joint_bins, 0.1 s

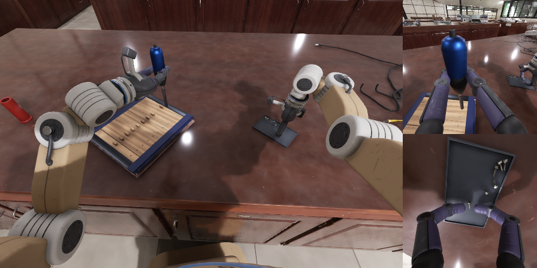R joints 58 14 17 36 -68 -96 89, 514 -380 10, 0 1 -100, 75 -67 0, 14, tips 0 -16 130, 0 15 131. L joints 35 -2 -12 100 -40 -44 124, 583 21 265, 77 -61 -18, -61 -79 6, 13, tips 0 -9 150, 0 -38 157. Torso joints 441. Base. Head -8 50. Camera 104 -12 545, 63 -9 -77, -14 -99 0

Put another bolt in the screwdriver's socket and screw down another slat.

128 127 128 130 126 126 130 29 128 128 128 128 128 128 128 128 128 128 128 128 128 0 128 128 127 128 128 128 128 128 128 128 128 128
